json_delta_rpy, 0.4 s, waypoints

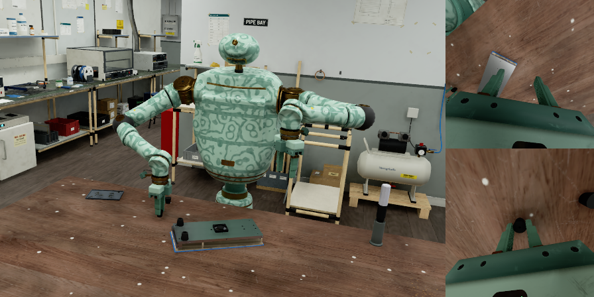R 382 -207 788, 0 0 -100, -100 -2 0, 26. L 395 282 1038, 0 0 -100, 69 72 0, 63. Base. Camera 1757 454 1515, -92 -27 -29, -30 95 5

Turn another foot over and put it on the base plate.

{"right": {"position": {"x": -0.5, "y": 0.0, "z": 2.3}, "grip": 0.18}, "left": {"position": {"x": -0.1, "y": -3.9, "z": -1.0}, "rotation": {"roll": -0.5, "pitch": 0.5, "yaw": -0.5}, "grip": 0.50}, "base": {"forward": 0.0, "left": 0.3, "turn_left": 0.0}}
